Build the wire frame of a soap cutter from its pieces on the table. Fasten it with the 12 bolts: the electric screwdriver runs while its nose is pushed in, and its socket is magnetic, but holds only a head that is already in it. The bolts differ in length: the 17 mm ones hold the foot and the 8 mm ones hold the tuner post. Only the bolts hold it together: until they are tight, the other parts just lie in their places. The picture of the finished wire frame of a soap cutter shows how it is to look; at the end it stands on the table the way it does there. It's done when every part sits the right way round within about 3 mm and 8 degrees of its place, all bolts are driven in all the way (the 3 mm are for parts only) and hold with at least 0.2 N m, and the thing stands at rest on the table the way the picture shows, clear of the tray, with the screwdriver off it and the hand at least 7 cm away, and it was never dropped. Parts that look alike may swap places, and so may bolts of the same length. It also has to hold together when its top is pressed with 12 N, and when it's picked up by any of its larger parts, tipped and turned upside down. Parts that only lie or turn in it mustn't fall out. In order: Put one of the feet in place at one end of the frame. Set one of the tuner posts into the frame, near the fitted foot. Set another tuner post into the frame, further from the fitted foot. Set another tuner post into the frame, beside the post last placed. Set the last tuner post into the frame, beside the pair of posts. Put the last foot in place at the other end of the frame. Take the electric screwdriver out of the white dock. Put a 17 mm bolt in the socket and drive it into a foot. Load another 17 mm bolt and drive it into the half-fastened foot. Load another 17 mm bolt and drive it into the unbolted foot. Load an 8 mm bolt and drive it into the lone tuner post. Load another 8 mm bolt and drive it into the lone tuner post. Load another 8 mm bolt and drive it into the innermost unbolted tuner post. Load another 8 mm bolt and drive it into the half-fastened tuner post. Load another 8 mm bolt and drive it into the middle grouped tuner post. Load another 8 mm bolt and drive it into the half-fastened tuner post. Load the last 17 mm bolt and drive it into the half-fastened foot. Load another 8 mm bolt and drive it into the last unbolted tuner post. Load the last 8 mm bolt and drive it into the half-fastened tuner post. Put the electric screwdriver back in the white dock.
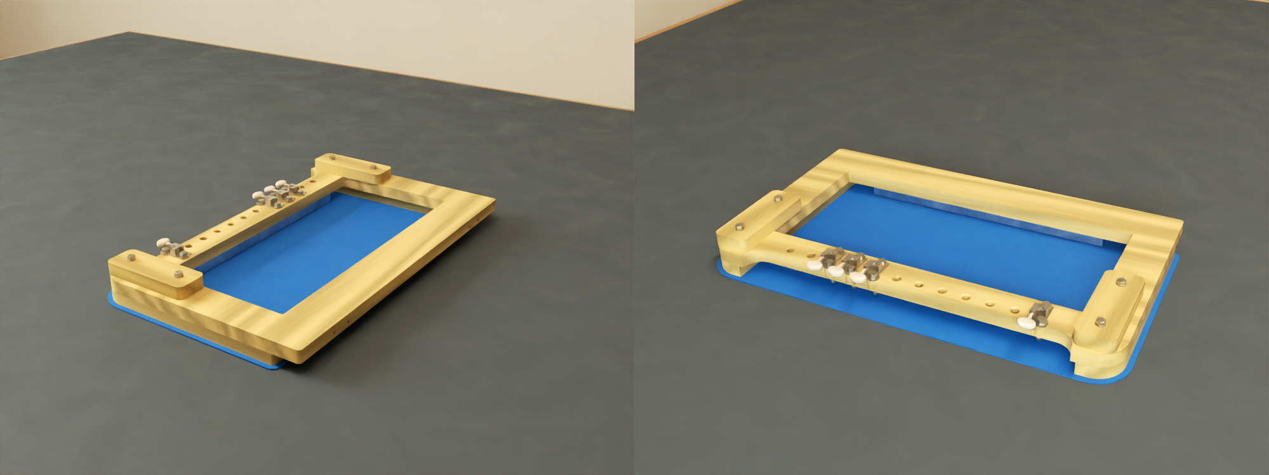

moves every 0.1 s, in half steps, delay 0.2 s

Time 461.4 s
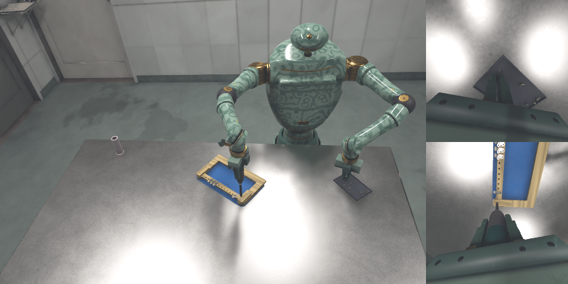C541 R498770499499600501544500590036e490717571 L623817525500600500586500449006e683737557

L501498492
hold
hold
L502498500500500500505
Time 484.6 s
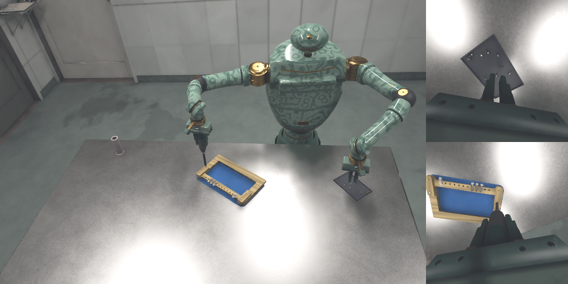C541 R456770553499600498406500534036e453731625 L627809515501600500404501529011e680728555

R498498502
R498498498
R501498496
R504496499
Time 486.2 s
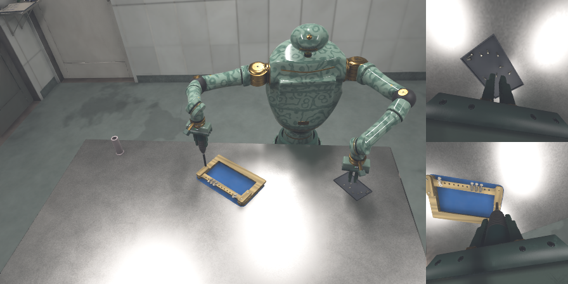C541 R456772553500600499406500534036e453731625 L627809515502600500404501529011e680728555

hold
hold
hold
Re501512496
hold
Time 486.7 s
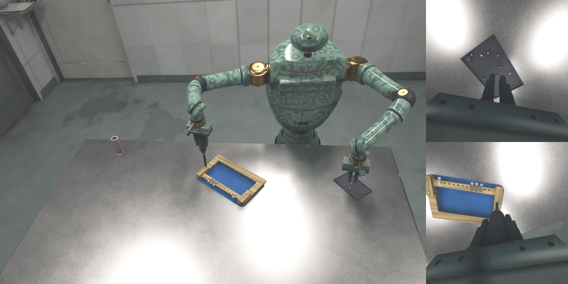C541 R456772553500600498406500534036e453731625 L627809515502600500404501529011e680728555

R500500500
R500500502
R502502502
R500502500
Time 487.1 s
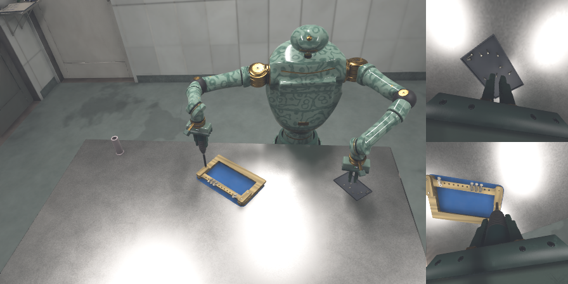C541 R456772553500600499406500534036e453733625 L627809515502600500404501529011e681729555

R502500500
R504500501
R503500505
R501498506
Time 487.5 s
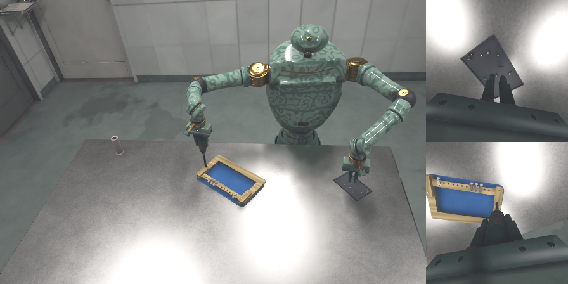C541 R456773553499600498406500534036e453733625 L627809515501600500404501529011e680729555

R497498504
R496498501
R498498500
R500498498
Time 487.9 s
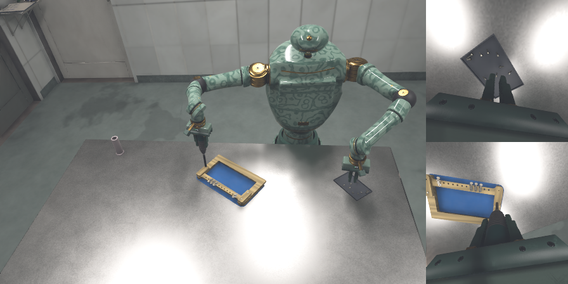C541 R456773553500600498406501534036e453733626 L627809515502600500404501529011e680729555

R503498496
R504498499
hold
R501498504
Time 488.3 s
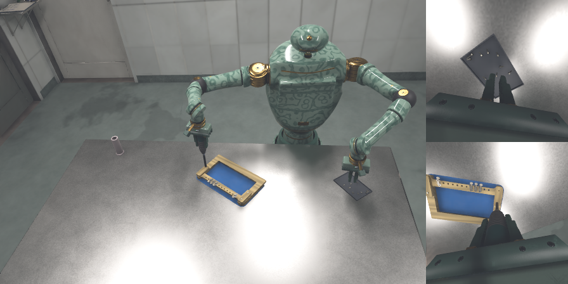C541 R456773553500600499406500534036e453733625 L627809515502600500404501529011e680729555

R499498504
hold
R500498500
hold
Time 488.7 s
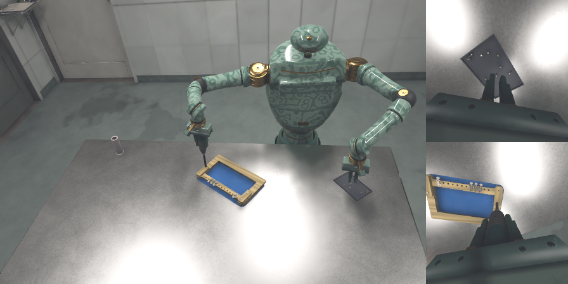C541 R456773553500600498406500534036e453733625 L627809515502600500404501529011e680729555

hold
hold
Re500508498
hold
R502500500
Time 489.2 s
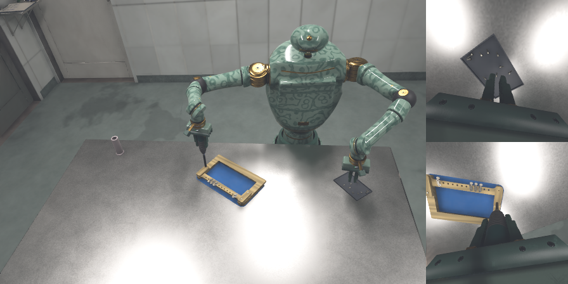C541 R456773553500600499406500534036e453733625 L627809515502600500404501529011e680729555

R500504502
R500508502
hold
R500506500
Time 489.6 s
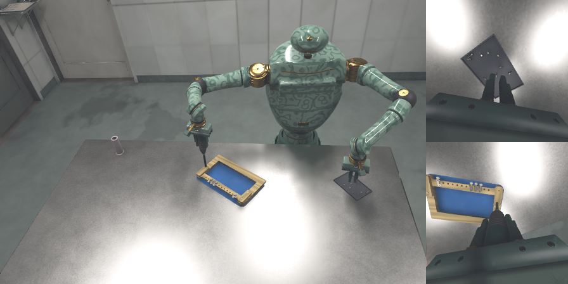C541 R456773553499600498406500534036e453734625 L627809515501600500404501529011e681729555

R500508500
R500508500
R500508500
R500508500
